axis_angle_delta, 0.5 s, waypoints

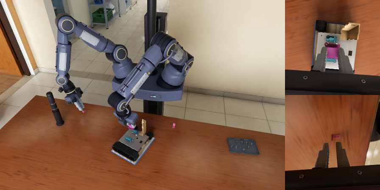R 301 -383 44, 3 34 -94, -100 9 0, 14. L 457 1 146, -33 12 -94, 30 95 1, 22. Base. Camera 1143 244 915, -76 -20 -62, -24 97 -1

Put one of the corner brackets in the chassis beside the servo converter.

right position: 0.0 0.0 0.0
left position: 0.1 0.0 -5.4; rotation: -0.25 -0.15 -0.96 1.4; gripper: 0.0
